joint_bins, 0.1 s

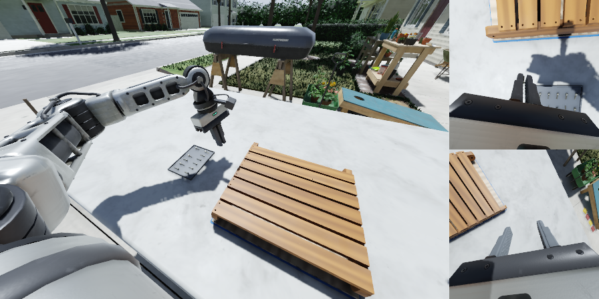R joints 103 59 -64 103 -88 89 -30, 490 -246 302, 56 26 -79, 82 -31 48, 52. L joints 75 58 -68 97 -87 86 -67, 477 248 67, 9 -29 -95, -96 24 -16, 6. Torso joints 259. Base. Head 28 40. Camera 115 40 382, 68 36 -64, 47 -88 0

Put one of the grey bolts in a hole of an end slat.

128 128 128 128 128 128 128 121 134 118 123 129 117 135 134 1 128 128 128 128 128 128
